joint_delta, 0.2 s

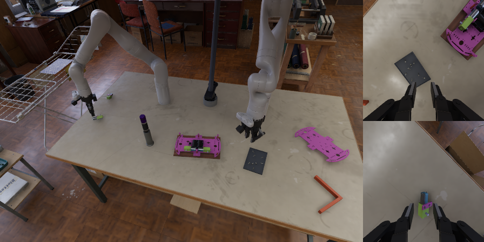R joints -46 38 9 99 -10 39 14, 368 -721 842, 6 -6 -100, -73 -69 0, 39. L joints 20 17 18 116 -6 48 41, 410 293 931, 0 1 -100, -64 -76 -1, 29. Camera 1136 250 1712, -66 -28 -69, -32 94 -8

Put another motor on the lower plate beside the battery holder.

R502519502494498494493495
